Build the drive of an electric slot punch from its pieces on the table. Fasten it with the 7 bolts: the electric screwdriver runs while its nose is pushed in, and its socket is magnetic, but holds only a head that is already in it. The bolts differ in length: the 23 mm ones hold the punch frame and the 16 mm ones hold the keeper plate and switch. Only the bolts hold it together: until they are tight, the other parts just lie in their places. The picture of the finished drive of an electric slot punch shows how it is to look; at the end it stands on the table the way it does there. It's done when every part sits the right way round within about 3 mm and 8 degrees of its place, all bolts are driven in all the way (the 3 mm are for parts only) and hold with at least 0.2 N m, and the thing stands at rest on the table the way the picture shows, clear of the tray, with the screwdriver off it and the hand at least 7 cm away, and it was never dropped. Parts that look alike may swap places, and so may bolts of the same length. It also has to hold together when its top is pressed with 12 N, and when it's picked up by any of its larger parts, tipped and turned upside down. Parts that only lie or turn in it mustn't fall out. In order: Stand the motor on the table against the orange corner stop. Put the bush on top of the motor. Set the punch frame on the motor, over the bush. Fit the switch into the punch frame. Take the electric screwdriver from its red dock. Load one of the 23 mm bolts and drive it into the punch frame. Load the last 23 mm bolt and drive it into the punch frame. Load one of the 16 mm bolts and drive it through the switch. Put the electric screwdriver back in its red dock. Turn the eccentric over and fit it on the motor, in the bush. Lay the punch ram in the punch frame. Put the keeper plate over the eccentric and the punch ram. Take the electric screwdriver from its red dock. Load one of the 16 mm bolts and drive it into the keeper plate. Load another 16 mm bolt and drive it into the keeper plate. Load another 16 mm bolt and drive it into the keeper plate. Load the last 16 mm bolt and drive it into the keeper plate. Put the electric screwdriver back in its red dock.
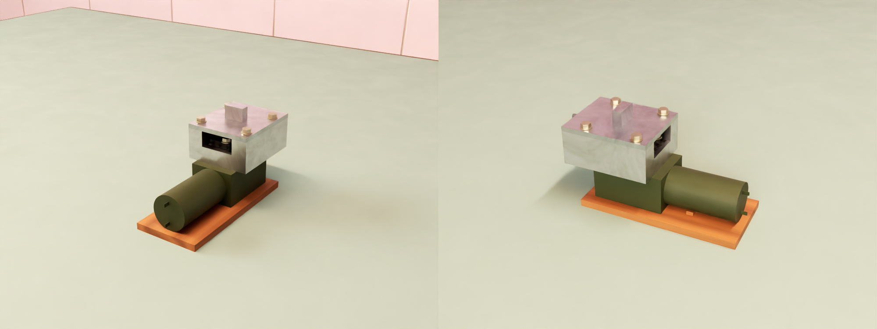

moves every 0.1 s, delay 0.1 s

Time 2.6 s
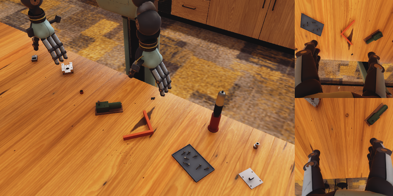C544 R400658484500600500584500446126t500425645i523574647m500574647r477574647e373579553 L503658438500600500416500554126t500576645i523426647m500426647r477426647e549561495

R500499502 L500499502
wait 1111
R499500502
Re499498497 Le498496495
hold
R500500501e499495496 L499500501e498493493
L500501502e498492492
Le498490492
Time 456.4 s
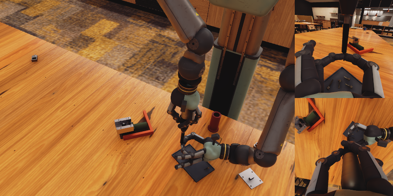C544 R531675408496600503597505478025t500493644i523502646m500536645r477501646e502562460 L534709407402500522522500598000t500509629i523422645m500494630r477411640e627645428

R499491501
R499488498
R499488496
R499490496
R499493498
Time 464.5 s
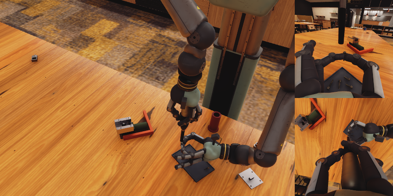C544 R530670405496600503597505478025t500493644i523502646m500536645r477501646e503559460 L534709407402500522522500598000t500509629i523422645m500494631r477411640e627645428

R502503505
R502506507
R502507509
R502506507
R501504504
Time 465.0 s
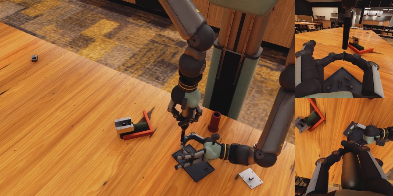C544 R531673408496600503597505478025t500493644i523502646m500536645r477501646e502561460 L534709407402500522522500598000t500509629i523422645m500494631r477411640e627645428

hold
R500499501
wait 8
R499499501
R499500501
R500501501
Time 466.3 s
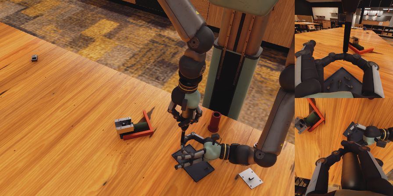C544 R531674408496600503597505478025t500493644i523502646m500536645r477501646e502562460 L534709407402500522522500598000t500509629i523422645m500494631r477411640e627645428

hold
R500499501
hold
R501499502
hold
R499499503
R499499502
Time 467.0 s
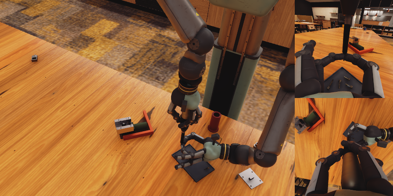C544 R531675408496600503597505478025t500493644i523502646m500536645r477501646e502563460 L534709407402500522522500598000t500509629i523422645m500494631r477411640e627645428

R499499500
Re503499499
R501499501 Le498498498
hold
R501499502
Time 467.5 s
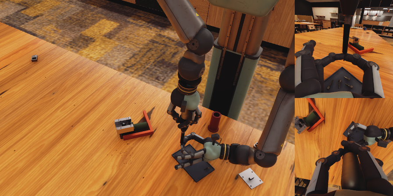C544 R531675408496600503597505478025t500493644i523502646m500536645r477501646e503562460 L534709407402500522522500598000t500509629i523422645m500494631r477411640e627645427

hold
R500499502499500499500
Rt500519490
hold
hold
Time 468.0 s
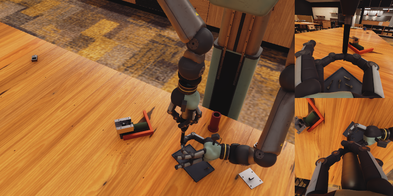C544 R531675408496600503597504478025t500493644i523502646m500536645r477501646e502562460 L534709407402500522522500598000t500509629i523422645m500494631r477411640e627645427

hold
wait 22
R500500502
R500501501
R500500501
hold
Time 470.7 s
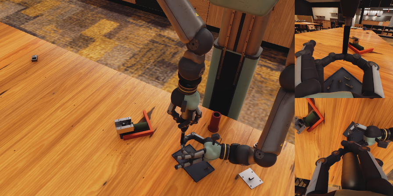C544 R531676408496600503597504478025t500493644i523502646m500536645r477501646e502562460 L534709407402500522522500598000t500509629i523422645m500494631r477411640e627645427

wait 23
Lt500496497i500499500m500509493
Lt500491494i500497498m500515488r500498499
R500498501 L500498502t500490493i500498499m500517486r500499499
Lt500496497i500500499m500508495
Lt500501500i500502501m500500501r500501501
R500498502 Lm500499500
Lt500501500i500501501
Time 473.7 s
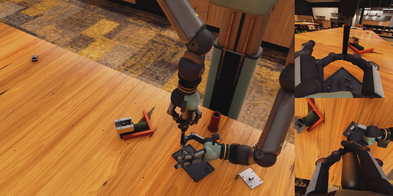C544 R531676408496600503597504478025t500493644i523502646m500536645r477501646e502562460 L534709407402500522522500598000t500509629i523422644m500494631r477413641e627645427

Lt500502500m500498500
Lt500503500m500497500
Lt500504500m500496500
Lt500503500m500497500
Lt500501500i500490495m500497500r500494496
Li500486492r500493495
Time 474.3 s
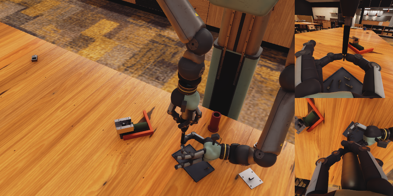C544 R531676408497600502597504478025t500493644i523502646m500536645r477501646e502562460 L534709407402500522522500598005t500513629i523422645m500490630r477411640e627645427

Lt500503500i500486492m500496500
Lt500504500i500487491m500495500r500494495
Li500488491r500495496
Li500490492
Lr500496496
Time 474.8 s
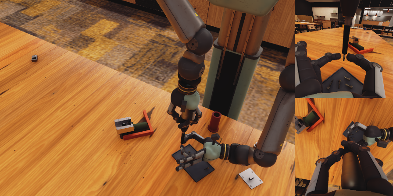C544 R531676408497600502597504478025t500493644i523502646m500536645r477501646e502562460 L534709407402500522522500598014t500516629i523402633m500485631r477404635e627645427

Lr500496496
Lr500496496
Rr500499500 Lr500496497
hold
hold
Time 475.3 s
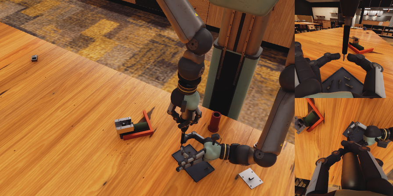C544 R531676408497600502597504478025t500493644i523502646m500536645r477501646e502562460 L534709407402500522522500598015t500517629i523398629m500484631r477402633e627645427

Lr500497497
hold
hold
hold
hold
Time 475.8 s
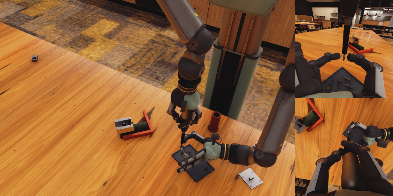C544 R531676408497600502597504478025t500493644i523502646m500536645r477501646e502562460 L534709407402500522522500598015t500517629i523398629m500484631r477398629e627645427

hold
hold
hold
hold
Rr500498499
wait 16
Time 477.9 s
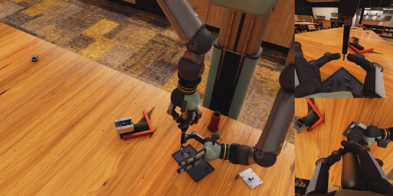C544 R531676408497600502597504478025t500493644i523502646m500536645r477501646e502562460 L534709407402500522522500598015t500517629i523398629m500484631r477398629e627645427

hold
hold
hold
hold
hold
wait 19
